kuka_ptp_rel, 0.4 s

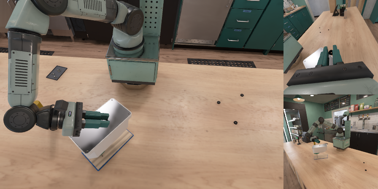R joints 37 55 23 86 35 86 42, 459 -43 272, -24 90 -38, 97 26 0, 17. Camera 726 97 756, -62 -5 -78, -8 100 1

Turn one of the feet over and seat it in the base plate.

PTP_REL {A1 7.34, A2 9.47, A3 -1.37, A4 -11.77, A5 3.71, A6 10.36, A7 0.70}
GRIP(11.9)
